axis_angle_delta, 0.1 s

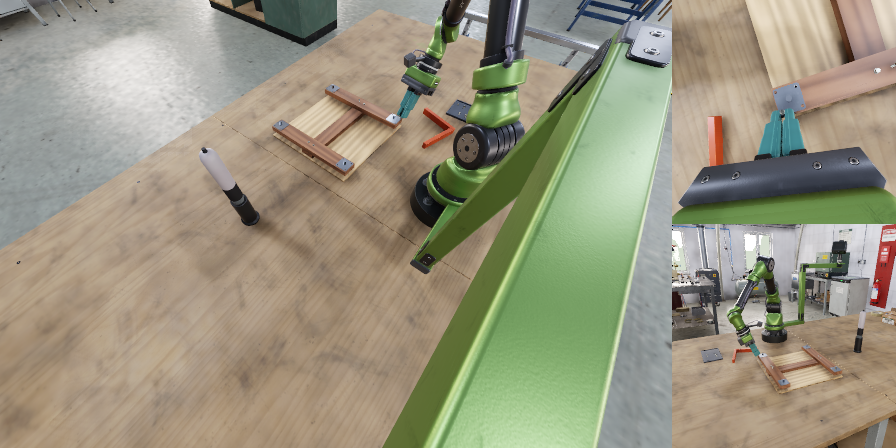R 253 -209 49, 8 42 -90, 98 -17 1, 6. Camera 19 449 527, 29 -37 -88, -79 -61 0

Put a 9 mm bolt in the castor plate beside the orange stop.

position: 0.1 0.1 -0.2; gripper: 0.0
